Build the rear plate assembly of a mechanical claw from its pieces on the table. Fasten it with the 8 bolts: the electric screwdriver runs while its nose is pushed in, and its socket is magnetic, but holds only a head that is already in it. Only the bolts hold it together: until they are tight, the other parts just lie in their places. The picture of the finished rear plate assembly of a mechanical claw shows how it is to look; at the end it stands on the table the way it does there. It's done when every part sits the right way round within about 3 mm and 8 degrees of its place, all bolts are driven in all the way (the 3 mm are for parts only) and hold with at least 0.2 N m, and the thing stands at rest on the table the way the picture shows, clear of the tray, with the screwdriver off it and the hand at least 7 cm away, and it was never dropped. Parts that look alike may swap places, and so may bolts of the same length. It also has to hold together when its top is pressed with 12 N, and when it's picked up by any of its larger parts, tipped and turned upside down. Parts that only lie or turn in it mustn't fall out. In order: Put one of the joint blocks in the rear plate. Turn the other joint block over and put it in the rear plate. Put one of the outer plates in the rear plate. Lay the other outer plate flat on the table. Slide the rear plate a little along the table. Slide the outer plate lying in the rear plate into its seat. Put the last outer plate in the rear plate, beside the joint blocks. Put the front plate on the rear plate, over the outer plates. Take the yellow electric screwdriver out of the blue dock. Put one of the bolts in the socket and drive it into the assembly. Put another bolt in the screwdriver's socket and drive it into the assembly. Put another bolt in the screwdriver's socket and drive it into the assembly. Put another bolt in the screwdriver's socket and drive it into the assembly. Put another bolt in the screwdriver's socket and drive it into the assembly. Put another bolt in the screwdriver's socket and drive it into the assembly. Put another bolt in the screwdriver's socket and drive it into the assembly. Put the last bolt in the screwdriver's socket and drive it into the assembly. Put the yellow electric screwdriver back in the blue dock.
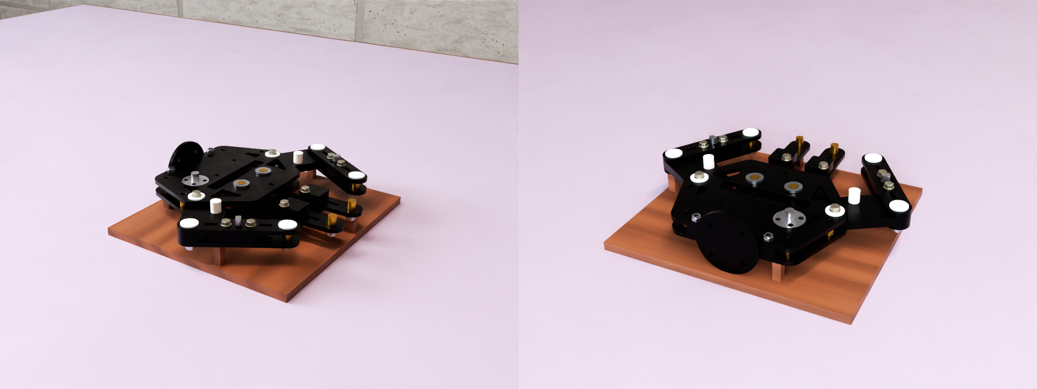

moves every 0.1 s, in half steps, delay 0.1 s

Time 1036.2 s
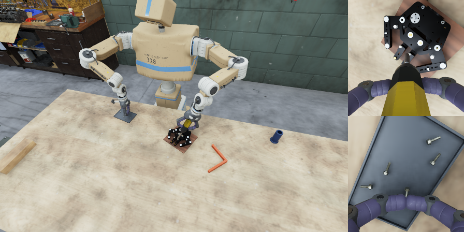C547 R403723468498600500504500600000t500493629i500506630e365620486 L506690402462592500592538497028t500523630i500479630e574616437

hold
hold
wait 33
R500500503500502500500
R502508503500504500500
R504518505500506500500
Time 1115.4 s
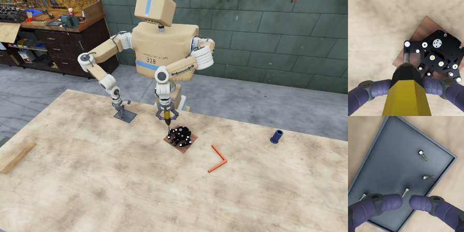C547 R396722461502600499504499400006t500488630i500511630e359630493 L481688416502600499600498496027t500523630i500479630e529599435

hold
L501500502
hold
L502500503
L502500503
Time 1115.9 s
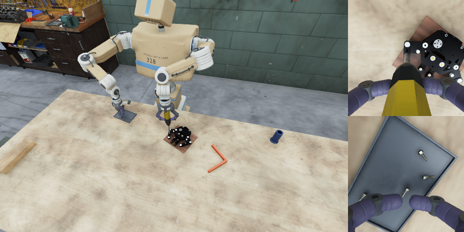C547 R396722461502600499504499400006t500488630i500511630e359630493 L481689416502600499600498496027t500523630i500479630e528600435

L502500503
hold
Lt500484492
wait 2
Le504528492
hold
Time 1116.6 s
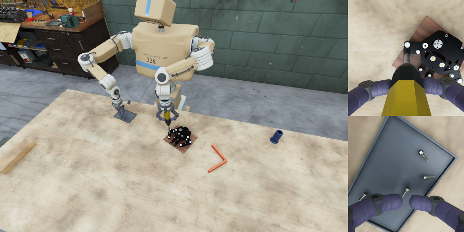C547 R396722461502600499504499400006t500488630i500511630e359630493 L481689417502600499600498496028t500523630i500479630e528600435

hold
hold
hold
hold
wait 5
Li500523486
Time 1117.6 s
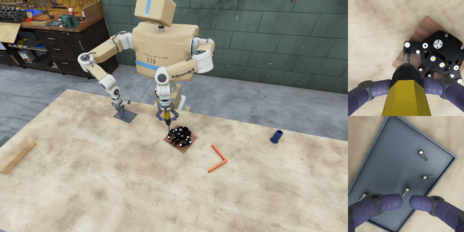C547 R396722461502600499504499400006t500488630i500511630e359630493 L481689417502600499600498496028t500523629i500479630e529603434

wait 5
Lt500486493i500520489
L501500502t500490496i500515493
L501502502t500492497i500511495
Lt500494498i500509496
Lt500495498i500507497
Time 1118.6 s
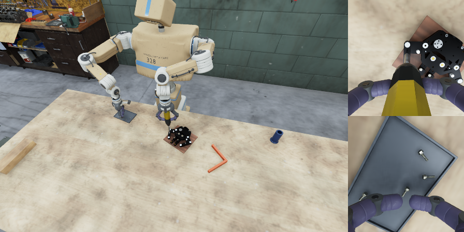C547 R396722461502600499504499400006t500488630i500511630e359630493 L481689417502600499600498496028t500524629i500479630e529603434

Lt500496499i500506498
L504502502t500497499i500505498
Li500504499
Lt500498500
hold
L502502503i500504499
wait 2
L503502500t500498500i500503500
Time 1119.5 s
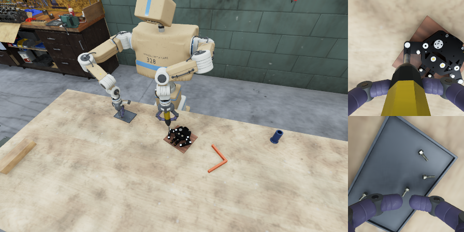C547 R396722461502600499504499400006t500488630i500511630e359630493 L481690417502600499600498496029t500524630i500478630e529603434

hold
hold
hold
Le503542490
hold
